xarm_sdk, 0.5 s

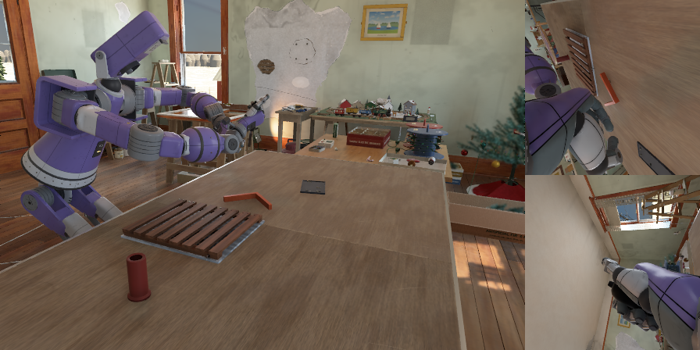R 618 114 1109, -23 72 65, 96 28 3, 0, tips 66 95 79, 21 34 77, 5 29 63, -11 28 60. L 565 199 900, 90 2 -43, 14 93 34, 2, tips 18 -35 107, 18 -60 108, 6 -44 74, -10 -40 66. Base. Camera 903 -1244 1237, -17 94 -29, 98 18 2
right.set_servo_cartesian([617.9, 114.1, 1109.1, 2.4, -49.1, -75.4])
right.set_gripper_position(0)
right.move_thumb(66.4, 95.0, 79.4)
right.move_index(20.9, 34.2, 76.7)
right.move_middle(5.4, 29.0, 63.3)
right.move_ring(-11.2, 27.9, 59.6)
left.set_servo_cartesian([564.7, 199.2, 900.4, 141.9, 57.0, 138.2])
left.set_gripper_position(21)
left.move_thumb(17.6, -34.5, 106.7)
left.move_index(18.3, -60.3, 108.4)
left.move_middle(5.8, -43.7, 73.7)
left.move_ring(-10.0, -40.2, 65.8)
base.move(0.0, 0.0, 0.0)

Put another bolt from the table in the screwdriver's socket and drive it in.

right.set_servo_cartesian([605.7, 2.8, 1068.5, 5.7, -59.0, -86.3])
right.move_thumb(63.7, 96.0, 79.3)
right.move_index(21.1, 34.3, 73.2)
right.move_middle(5.5, 31.0, 60.9)
right.move_ring(-11.2, 29.1, 58.1)
left.set_servo_cartesian([545.0, 185.1, 952.0, 156.2, 52.7, 154.9])
left.set_gripper_position(23)
left.move_thumb(17.5, -34.6, 106.7)
left.move_index(18.2, -60.2, 108.3)
left.move_middle(6.2, -43.5, 73.8)
left.move_ring(-10.1, -40.3, 65.8)
base.move(0.1, 0.1, 0.0)
